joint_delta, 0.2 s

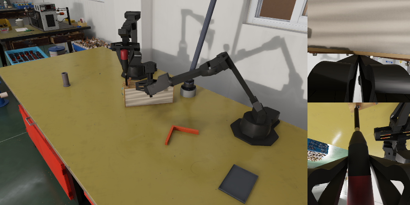R joints 46 -7 102 1 36 -1, 385 -126 268, 50 55 -67, -73 69 2, 35. L joints 49 38 77 78 72 -111, 272 -65 135, -57 -76 -31, 80 -60 -1, 0. Camera 1002 781 664, -58 -64 -50, -74 67 1

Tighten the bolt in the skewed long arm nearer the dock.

R500500500500500500490
